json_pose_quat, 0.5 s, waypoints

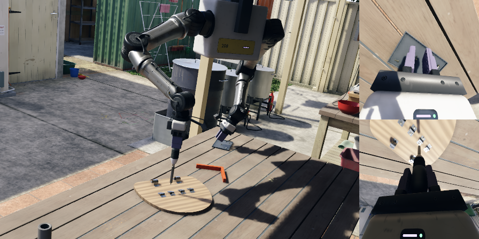R 460 -426 229, 0 0 -100, 87 -49 0, 31. L -32 71 46, -11 -44 -89, -97 24 0, 20. Base. Camera 1803 -1072 801, -86 41 -30, 39 91 13
{"right": {"position": [0.460, -0.426, 0.229], "rotation": [0.002, 0.862, 0.507, 0.001], "gripper": 0.031}, "left": {"position": [-0.032, 0.071, 0.046], "rotation": [0.184, 0.599, -0.766, 0.142], "gripper": 0.020}, "base": [0.000, 0.000, 0.000]}

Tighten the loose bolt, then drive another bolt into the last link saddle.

{"right": {"position": [0.461, -0.424, 0.205], "rotation": [0.001, 0.862, 0.507, 0.002], "gripper": 0.000}, "left": {"position": [-0.030, 0.072, 0.036], "gripper": 0.010}}
